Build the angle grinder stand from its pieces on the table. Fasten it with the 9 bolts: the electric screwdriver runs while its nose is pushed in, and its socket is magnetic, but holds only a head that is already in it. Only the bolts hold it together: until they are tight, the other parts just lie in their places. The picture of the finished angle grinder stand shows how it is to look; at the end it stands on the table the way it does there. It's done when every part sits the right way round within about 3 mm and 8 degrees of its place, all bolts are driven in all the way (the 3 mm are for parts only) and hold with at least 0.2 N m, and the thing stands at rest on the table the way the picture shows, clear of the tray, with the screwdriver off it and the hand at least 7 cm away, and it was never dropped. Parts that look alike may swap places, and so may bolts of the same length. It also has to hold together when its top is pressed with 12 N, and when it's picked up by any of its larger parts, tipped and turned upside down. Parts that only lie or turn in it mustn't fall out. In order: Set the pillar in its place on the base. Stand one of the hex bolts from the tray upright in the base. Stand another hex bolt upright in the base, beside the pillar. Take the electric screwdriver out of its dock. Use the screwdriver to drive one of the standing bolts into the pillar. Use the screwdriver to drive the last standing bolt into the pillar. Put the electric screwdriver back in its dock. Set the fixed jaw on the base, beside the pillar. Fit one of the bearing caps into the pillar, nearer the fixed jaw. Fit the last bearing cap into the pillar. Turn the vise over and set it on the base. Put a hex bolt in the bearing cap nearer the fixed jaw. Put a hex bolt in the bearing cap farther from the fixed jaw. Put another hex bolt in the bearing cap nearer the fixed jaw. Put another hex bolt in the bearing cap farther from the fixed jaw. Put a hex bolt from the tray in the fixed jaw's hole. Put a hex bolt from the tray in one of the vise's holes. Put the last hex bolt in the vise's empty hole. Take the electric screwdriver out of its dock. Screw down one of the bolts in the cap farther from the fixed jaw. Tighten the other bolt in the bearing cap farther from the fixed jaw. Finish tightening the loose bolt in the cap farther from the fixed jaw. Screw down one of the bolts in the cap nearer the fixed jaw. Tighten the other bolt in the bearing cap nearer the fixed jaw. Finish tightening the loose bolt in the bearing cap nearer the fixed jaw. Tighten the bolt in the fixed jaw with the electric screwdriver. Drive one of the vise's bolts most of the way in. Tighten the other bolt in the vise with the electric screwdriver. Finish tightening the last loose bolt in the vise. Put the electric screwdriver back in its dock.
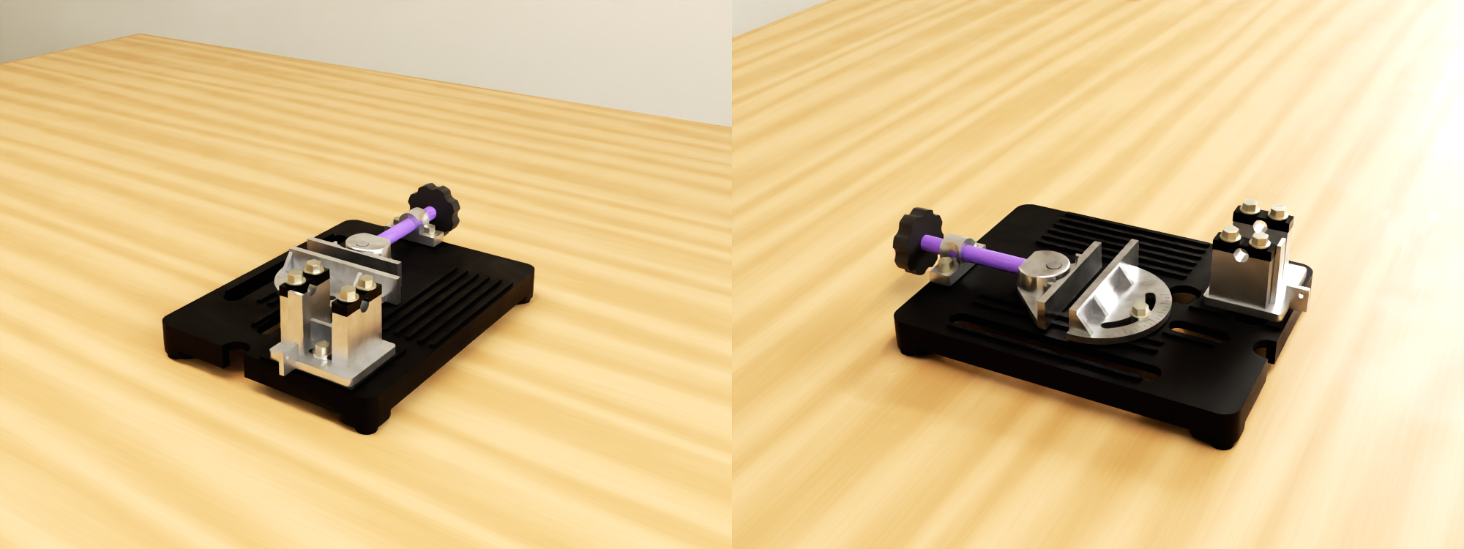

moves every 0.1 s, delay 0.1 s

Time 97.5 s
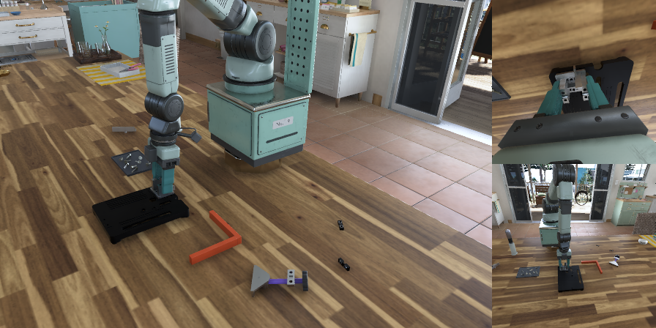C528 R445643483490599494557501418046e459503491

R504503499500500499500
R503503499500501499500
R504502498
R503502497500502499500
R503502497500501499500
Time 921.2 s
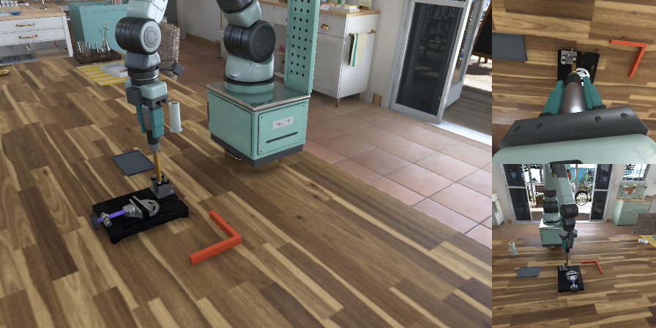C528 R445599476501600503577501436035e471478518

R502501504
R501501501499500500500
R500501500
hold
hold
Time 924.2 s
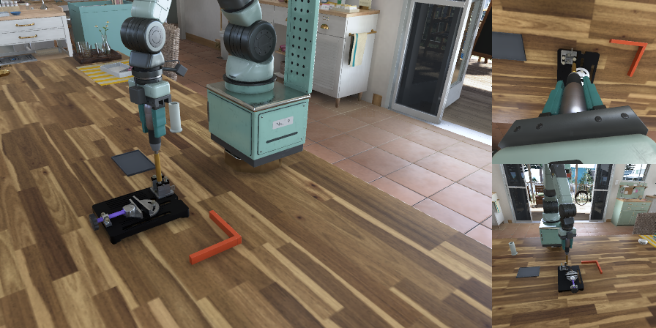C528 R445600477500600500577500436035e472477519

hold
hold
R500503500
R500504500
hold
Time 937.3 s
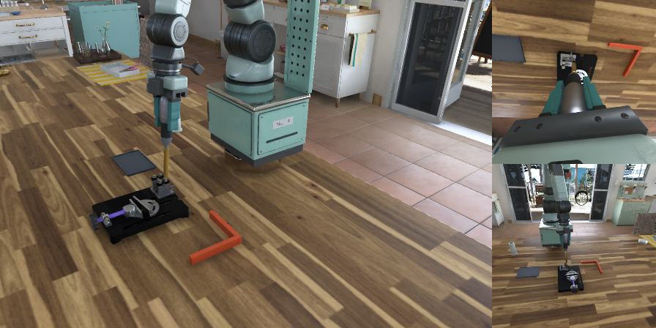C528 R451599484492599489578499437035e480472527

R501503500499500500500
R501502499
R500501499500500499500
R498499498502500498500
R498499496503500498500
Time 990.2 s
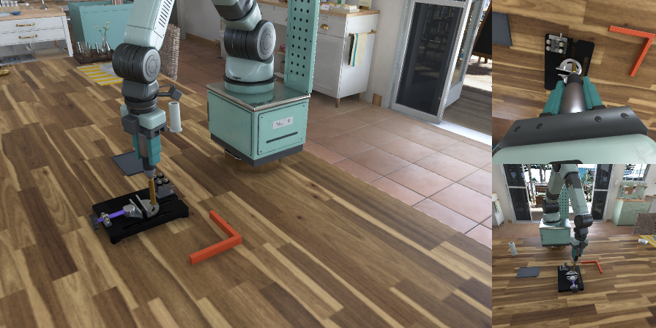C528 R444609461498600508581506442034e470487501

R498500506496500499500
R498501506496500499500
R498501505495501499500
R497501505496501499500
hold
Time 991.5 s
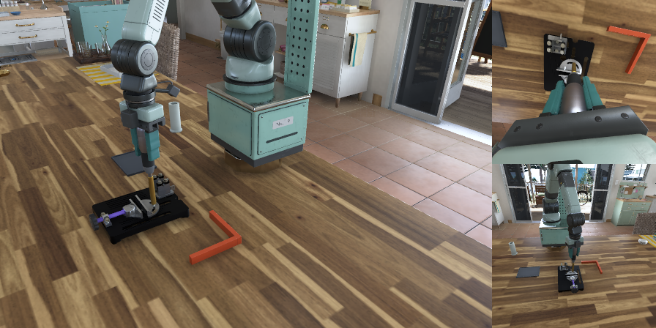C528 R443609464500600501581500441034e468485506

hold
hold
hold
hold
hold
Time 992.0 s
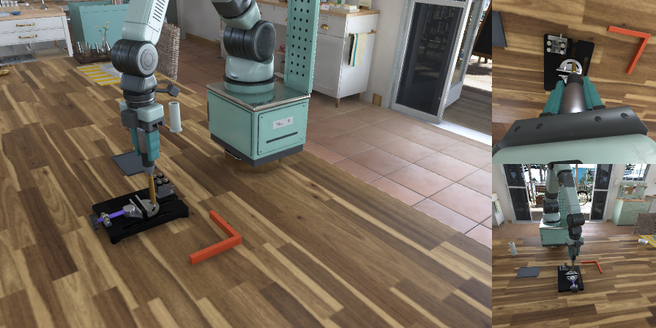C528 R443609464500600501581500441034e468485506

hold
hold
hold
hold
hold
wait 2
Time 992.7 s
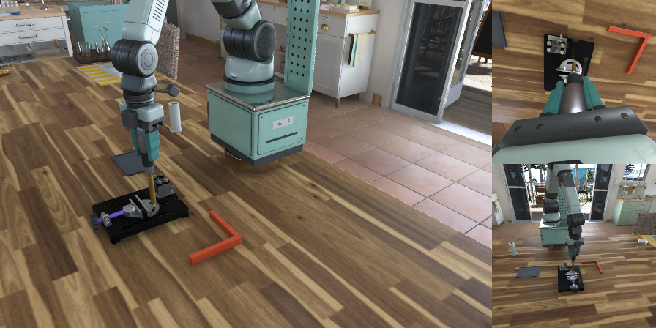C528 R443609464500600501581500441034e468485506

R499502500
R499503500
R499503500
R499503500
R499504500
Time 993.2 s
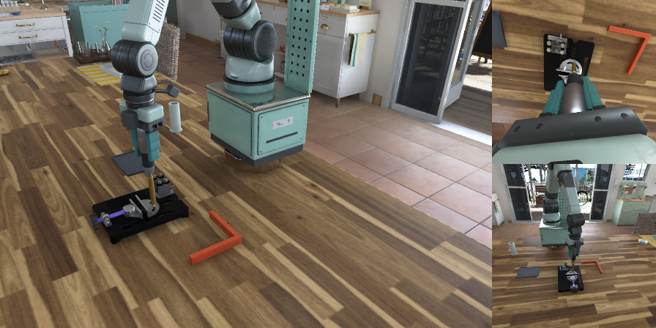C528 R443609464501600501581500441034e468486506

hold
hold
hold
R500504500
hold
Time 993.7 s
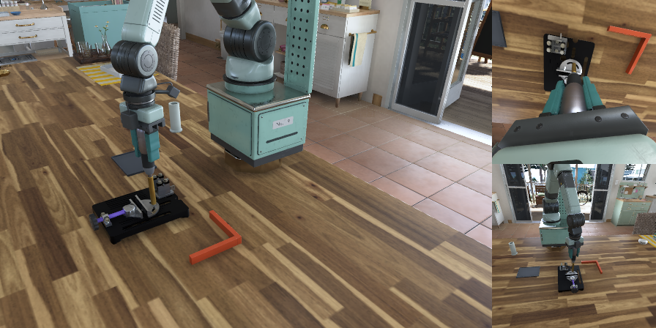C528 R443610464501600501581500441034e467486506

hold
R499503500
R499504500
hold
hold
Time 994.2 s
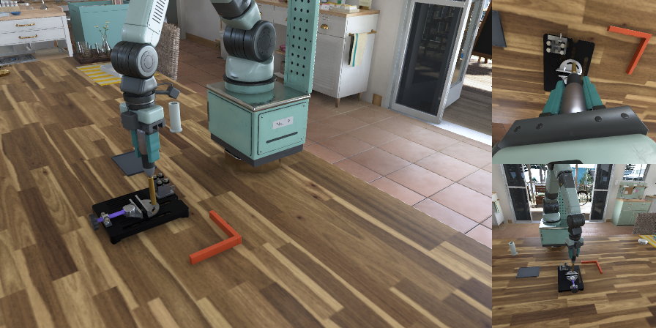C528 R443610464501600501581500441034e467486505

hold
R499504500
hold
hold
hold
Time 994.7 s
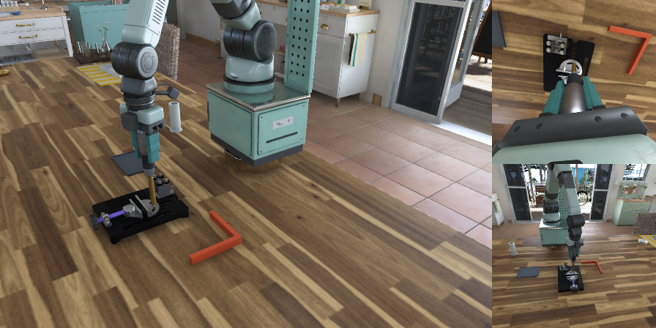C528 R443610464501600501581500441034e467486505

R500504500
hold
hold
R499504500
hold
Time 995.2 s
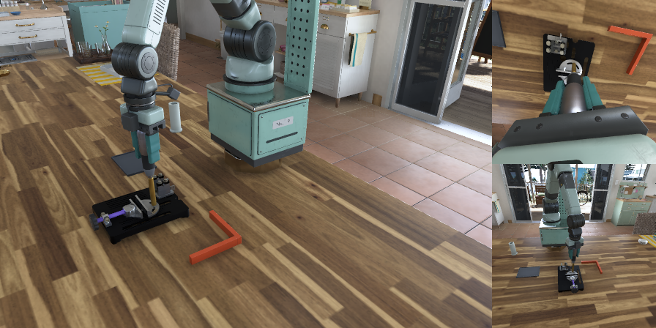C528 R443611464500600501581500441034e467486505

hold
hold
hold
R499504500
hold
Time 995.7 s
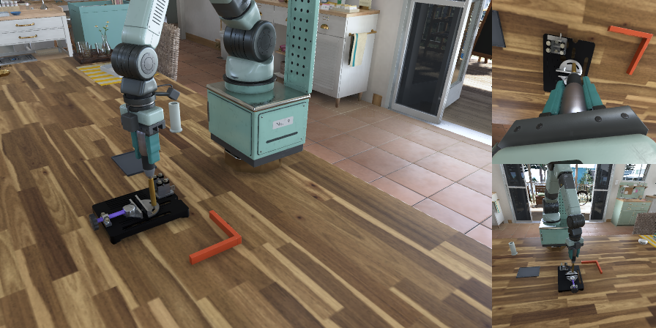C528 R443611464501600501581500441034e467486505

hold
hold
R500504500
hold
hold
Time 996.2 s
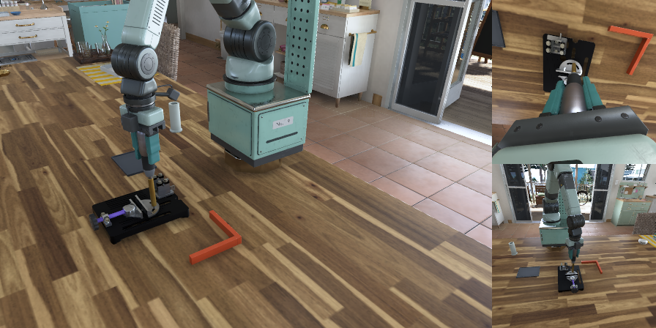C528 R443611464500600501581500441034e467487505

hold
R499504500
hold
hold
hold
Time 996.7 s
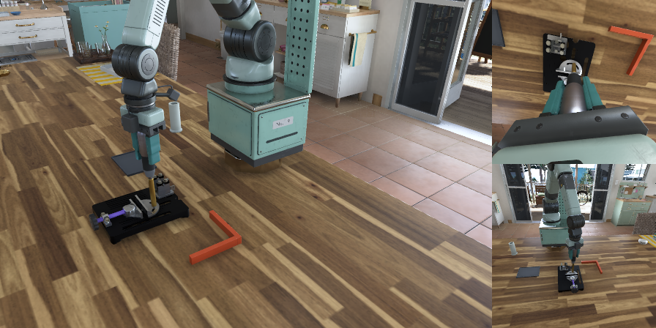C528 R443611464500600501581500442034e467487505

hold
hold
Re502502496
hold
hold
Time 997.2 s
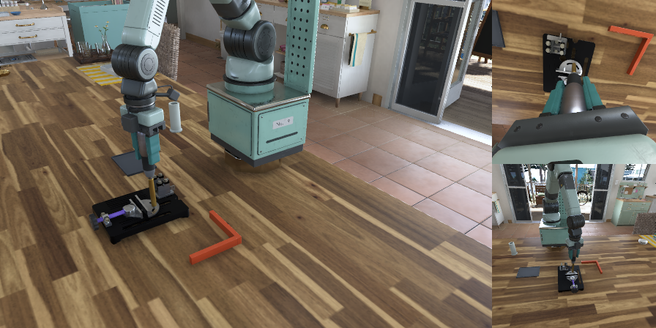C528 R443611464501600501581500441034e467487504

hold
hold
hold
hold
hold
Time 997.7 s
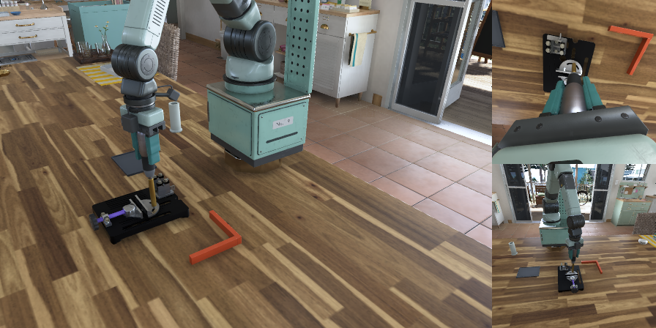C528 R443611464501600501581500441034e467487504

hold
hold
hold
hold
hold
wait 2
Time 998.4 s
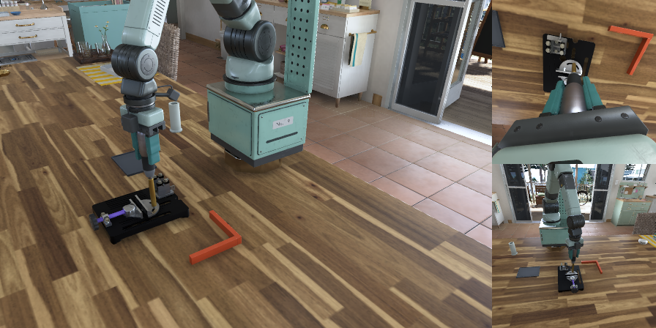C528 R443611464501600501581500441034e467487504

hold
hold
hold
hold
hold
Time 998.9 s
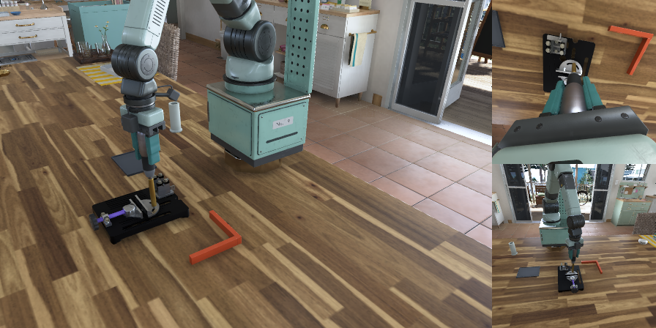C528 R443611464501600501581500441034e467487504

hold
hold
hold
hold
hold
hold
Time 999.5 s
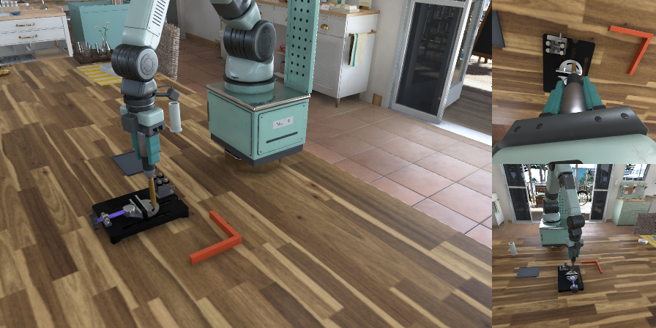C528 R443611464501600501581500441034e467487504

hold
hold
hold
hold
hold
R500499500
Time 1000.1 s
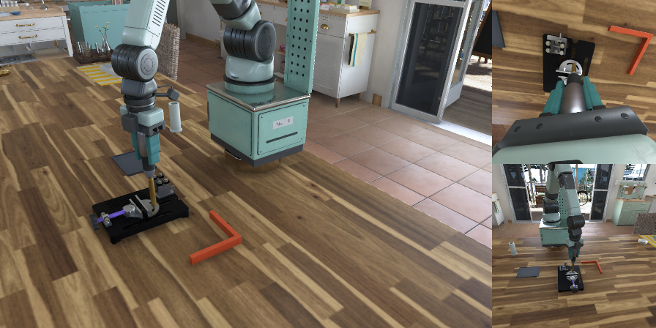C528 R443611464501600501581500441034e467487504

R500492500
R500484500
R500477500
R497479498
R492486495
